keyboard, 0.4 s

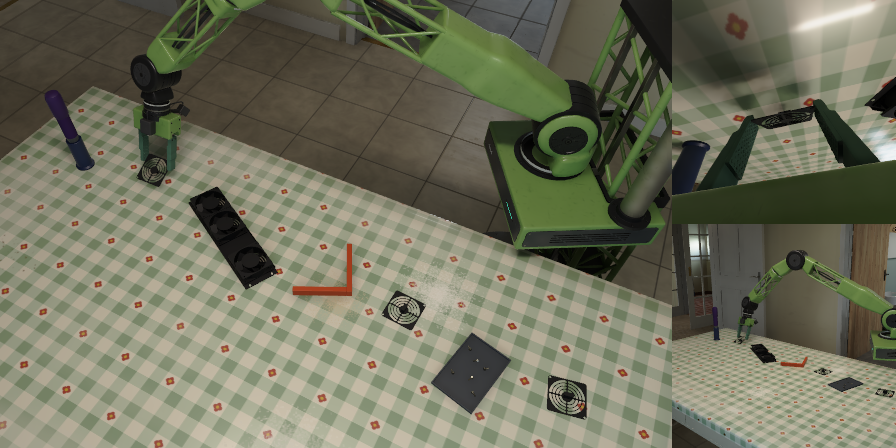R -462 1049 1047, -15 93 -33, 90 -1 -44, 74. Base. Camera 1084, 0 78 63, 100 0 0

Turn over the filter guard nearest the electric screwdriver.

> r14 s1 i18 l9 x9
